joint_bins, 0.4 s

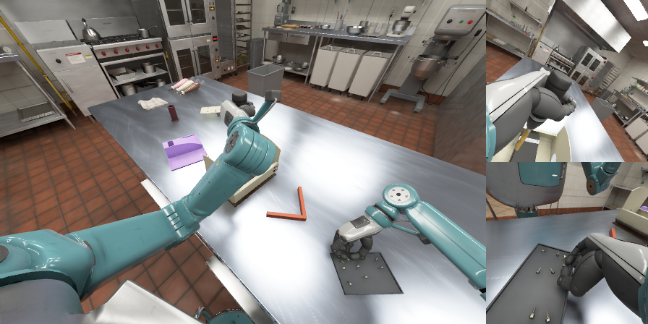R joints 60 35 -59 73 101 -99 -63, 411 -201 0, -48 -13 -87, -26 97 0, 1, tips 18 35 106, 18 59 108, 6 43 74. L joints 46 5 -36 125 -45 -100 115, 579 166 322, 96 -16 -25, -17 -98 -5, 0, tips 15 -44 122, 21 -47 125, 5 -42 122. Torso joints 232. Base. Head 21 45. Camera 176 30 528, 66 26 -70, 36 -93 0

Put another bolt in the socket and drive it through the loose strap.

127 128 128 127 127 128 126 0 128 130 127 128 126 127 128 128 124 128 128 128 128 128 128 128 0 128 128 128 128 128 128 128 128 128 128 128 128 128 128 128
